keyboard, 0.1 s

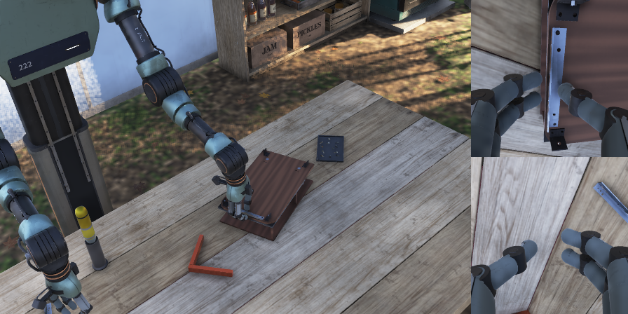R -473 1079 779, 0 100 0, -88 0 48, 24, tips 0 -21 146, 12 20 146, -12 20 146. L -67 1161 1173, 8 99 13, 50 -15 85, 16, tips 0 17 146, 12 -16 147, -12 -16 147. Base. Camera 2012, -5 63 78, 100 8 0

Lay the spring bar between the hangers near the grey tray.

R> a15 f3 w2 q5 z26 L> r10 w1
